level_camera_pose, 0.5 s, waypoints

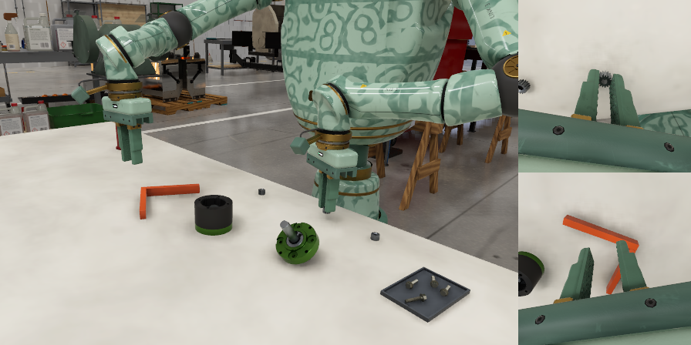R -255 255 817, 4 100 -3, -73 5 68, 28. L 146 329 769, 0 100 -1, -38 0 92, 14. Base. Camera 367, 1 33 94, 100 -3 0
R436564454504600497427505568028 L537582442500600499462500592014 B500500500

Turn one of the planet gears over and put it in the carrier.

R463547442531592478421538548028 L528572430468590469479526594000
